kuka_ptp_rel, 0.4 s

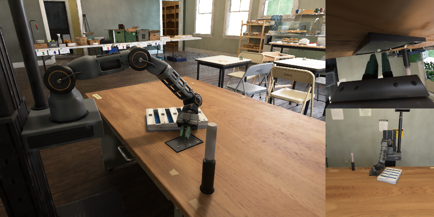R joints 8 73 64 -41 83 -34, 515 -183 34, -54 -58 -60, 73 -68 0, 13. Torso joints 510. Base. Camera 103 -921 514, 36 85 -38, 92 -39 -2

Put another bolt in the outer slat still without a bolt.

PTP_REL {A1 -0.01, A2 1.60, A3 -1.67, A4 0.22, A5 0.18, A6 0.15}
